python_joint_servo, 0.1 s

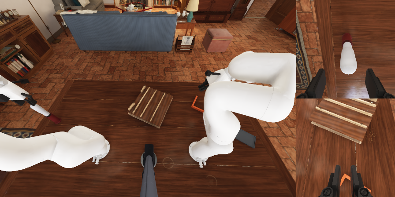R joints -93 -24 58 128 48 97 39, 415 -354 250, 0 64 -77, 100 0 0, 17. L joints 22 -32 -72 116 -31 77 -40, 251 729 270, 0 0 -100, 0 -100 0, 66. Camera -87 2 799, 59 2 -81, 3 -100 0
right.servo_j([-1.622, -0.416, 1.011, 2.238, 0.844, 1.693, 0.688])
right.gripper.move(0.017)
left.servo_j([0.379, -0.552, -1.250, 2.016, -0.537, 1.353, -0.692])
left.gripper.move(0.066)

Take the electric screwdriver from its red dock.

left.servo_j([0.373, -0.556, -1.261, 2.055, -0.548, 1.317, -0.684])
